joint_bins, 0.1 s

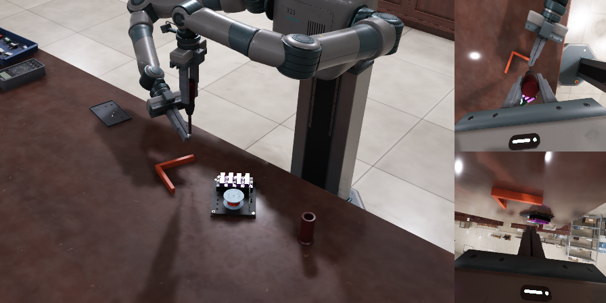R joints 59 65 -87 116 -43 16 -76, 547 -145 96, 31 88 -36, -94 33 0, 2. L joints 100 0 -86 86 -80 95 6, 550 -125 257, 0 1 -100, -98 -18 0, 38. Torso joints 649. Base. Camera 1709 943 1217, -63 -50 -60, -63 77 2

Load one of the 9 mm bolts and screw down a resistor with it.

129 127 128 128 128 130 129 1 128 128 128 128 128 128 128 55 128 128 128 128
